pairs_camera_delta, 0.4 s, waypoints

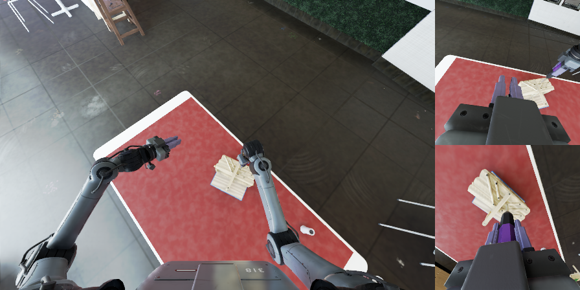R 151 96 808, 1 38 93, 91 -39 15, 31. L -190 -21 675, 60 -37 71, 71 66 -25, 13. Base. Head 0 69. Camera 1125, 0 -36 -93

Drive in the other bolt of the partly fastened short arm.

R: position x=+0 y=+2 z=+2 rotation rx=+0.0 ry=+2.2 rz=+5.8 grip=-10 | L: position x=+0 y=+0 z=+0 | base forward=+0 left=+0 turn_left=+0.0 | head pan=+0.1 tilt=+0.0
